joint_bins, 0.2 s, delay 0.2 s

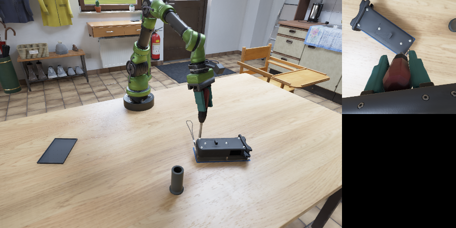R joints 26 20 -16 89 -5 65 141, 393 -300 217, 27 -13 -95, -43 -90 0, 34. Camera 453 -982 584, -22 83 -52, 96 28 3

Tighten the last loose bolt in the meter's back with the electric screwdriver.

128 128 128 128 128 128 128 1
